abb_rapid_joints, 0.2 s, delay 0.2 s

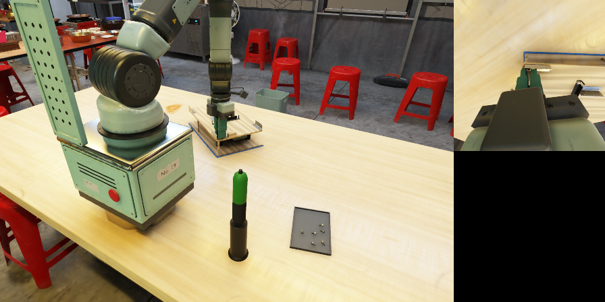R joints 10 44 11 127 -37 15 -125, 353 -36 83, -6 -2 -100, 35 94 -4, 8. Camera -430 -567 579, 72 46 -51, 54 -84 -1
MoveAbsJ [10.1,44.2,11.3,127.5,-36.8,15.2,-125.5], vmax, fine, tool0;
g_MoveTo 8.2;

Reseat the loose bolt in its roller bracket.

g_MoveTo 0.0;
